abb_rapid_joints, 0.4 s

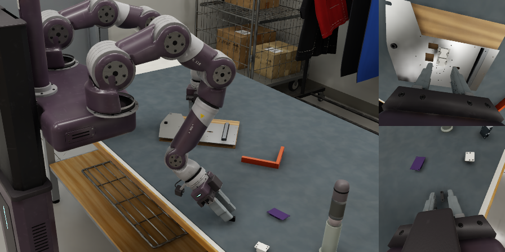R joints 16 67 46 97 27 -71 19, 322 -363 26, 44 -56 -70, -79 -61 0, 30. L joints -7 74 21 40 1 45 -130, 580 122 74, -1 -1 -100, 70 -72 0, 46. Torso joints 807. Base. Camera -415 -1152 845, 53 72 -45, 81 -59 2
T_ROB_R: MoveAbsJ [16.2,67.4,46.4,96.5,26.7,-71.5,18.7], vmax, fine, tool0;
T_ROB_R: g_MoveTo 30.2;
T_ROB_L: MoveAbsJ [-6.9,73.6,21.4,40.3,1.1,44.6,-129.7], vmax, fine, tool0;
T_ROB_L: g_MoveTo 45.9;
Set_torso [807.0];
Set_base [0.0,0.0,0.0];

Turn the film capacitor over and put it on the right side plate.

T_ROB_R: MoveAbsJ [16.6,68.5,45.9,95.1,26.4,-70.7,18.1], vmax, fine, tool0;
T_ROB_R: g_MoveTo 20.3;
